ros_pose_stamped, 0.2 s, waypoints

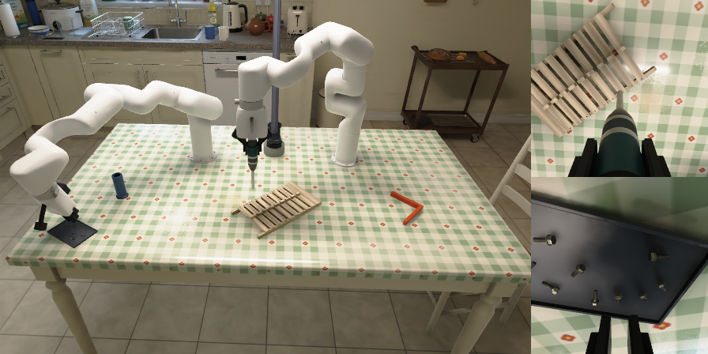R 556 -708 51, -32 8 -95, -24 -97 0, 13. L 436 -70 276, 0 0 -100, 7 -100 0, 34. Camera 1507 12 891, -82 -3 -57, -4 100 1
right_pose: {position: {x: 0.5556, y: -0.7081, z: 0.0510}, orientation: {x: -0.979, y: 0.119, z: 0.164, w: 0.020}}
right_gripper: {position: 0.0131}
left_pose: {position: {x: 0.4363, y: -0.0700, z: 0.2758}, orientation: {x: -0.999, y: -0.036, z: -0.001, w: 0.002}}
left_gripper: {position: 0.0343}

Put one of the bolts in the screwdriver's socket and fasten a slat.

left_pose: {position: {x: 0.4381, y: -0.0659, z: 0.2658}, orientation: {x: -1.000, y: 0.003, z: -0.001, w: 0.002}}
left_gripper: {position: 0.0003}
